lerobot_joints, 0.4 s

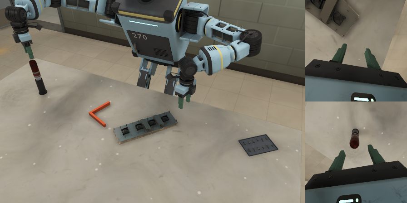R joints 149 61 -120 79 -75 91 -136, 534 -485 262, 0 -1 -100, 50 86 -1, 66. L joints 125 70 -110 123 -95 78 -51, 407 334 107, 0 0 -100, -97 25 0, 54. Torso joints 400. Base. Camera 1355 593 921, -70 -32 -64, -41 91 0
{"right_j1.pos": 149.4, "right_j2.pos": 60.9, "right_j3.pos": -120.5, "right_j4.pos": 79.2, "right_j5.pos": -75.4, "right_j6.pos": 91.0, "right_j7.pos": -135.7, "right_grip.pos": 60, "left_j1.pos": 125.3, "left_j2.pos": 70.3, "left_j3.pos": -109.9, "left_j4.pos": 123.5, "left_j5.pos": -94.7, "left_j6.pos": 78.1, "left_j7.pos": -51.0, "left_grip.pos": 49, "t1.pos": 399.9, "forward.pos": 0.0, "left.pos": 0.0, "turn_left.pos": 0.0}

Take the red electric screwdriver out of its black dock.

{"right_j1.pos": 146.3, "right_j2.pos": 62.3, "right_j3.pos": -120.7, "right_j4.pos": 81.0, "right_j5.pos": -76.9, "right_j6.pos": 87.6, "right_j7.pos": -135.1, "right_grip.pos": 60, "left_j1.pos": 125.3, "left_j2.pos": 70.2, "left_j3.pos": -109.9, "left_j4.pos": 123.5, "left_j5.pos": -94.7, "left_j6.pos": 78.1, "left_j7.pos": -51.0, "left_grip.pos": 49, "t1.pos": 399.9, "forward.pos": 0.0, "left.pos": 0.0, "turn_left.pos": 0.0}
